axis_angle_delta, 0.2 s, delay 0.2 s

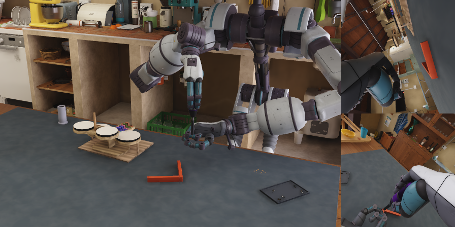R 764 -44 1058, 3 1 -100, 94 34 3, 25, tips 23 35 153, 33 79 154, 10 82 154. L 775 -43 888, 99 1 -13, -3 98 -20, 0, tips 24 -51 133, 28 -64 135, 9 -55 84. Base. Camera 2017 472 1547, -84 -41 -37, -44 90 0

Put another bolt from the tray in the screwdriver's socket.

right position: -2.6 -6.8 2.3; rotation: 0.23 -0.97 -0.10 0.2; gripper: 1.0; thumb: 0.1 2.6 -0.9; index: -0.1 -1.0 -0.3; middle: -0.1 -1.6 -0.6
left position: -0.1 0.0 0.0; thumb: 0.1 -0.3 -0.2; index: 0.0 0.2 -0.1; middle: 0.0 0.0 0.0
base: 0.0 0.0 0.0
